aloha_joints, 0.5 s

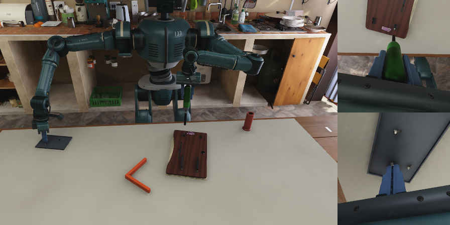R joints 78 84 -121 76 -89 45 -117, 328 -629 776, 6 -13 -99, 93 37 1, 2. L joints 80 34 -78 128 -93 100 81, 320 89 997, 0 0 -100, -21 -98 0, 32. Torso joints 422. Base. Camera 1277 -111 1543, -83 10 -55, 10 99 2
[1.396, 0.590, -1.367, 2.230, -1.621, 1.744, 1.406, 0.29, 1.368, 1.469, -2.109, 1.329, -1.551, 0.778, -2.040, 0.01, 0.422, 0.000, 0.000, 0.000]

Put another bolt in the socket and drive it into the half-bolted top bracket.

[1.485, 0.396, -1.402, 2.036, -1.582, 1.729, 1.417, 0.00, 1.435, 1.541, -2.040, 1.428, -1.552, 0.911, -2.028, 0.00, 0.425, 0.000, 0.000, 0.000]
